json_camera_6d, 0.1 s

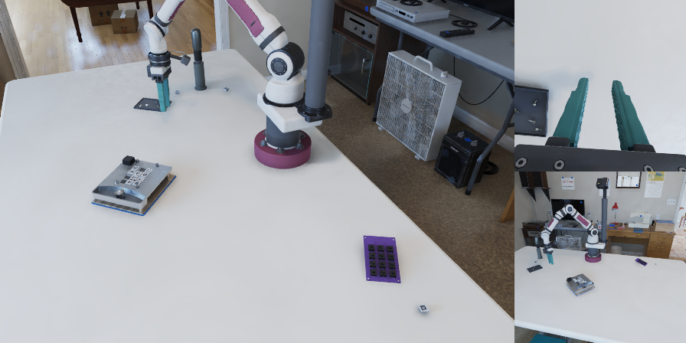R -300 -216 1406, 0 85 53, -13 52 -84, 30. Camera 721, 0 -81 -59
{"arm": {"position": [-0.300, -0.216, 1.406], "rotation": [0.991, 0.072, -0.110, -0.131, 0.520, -0.844], "gripper": 0.030}}

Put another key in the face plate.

{"arm": {"position": [-0.300, -0.244, 1.448], "rotation": [0.930, 0.202, -0.307, -0.367, 0.510, -0.778], "gripper": 0.030}}
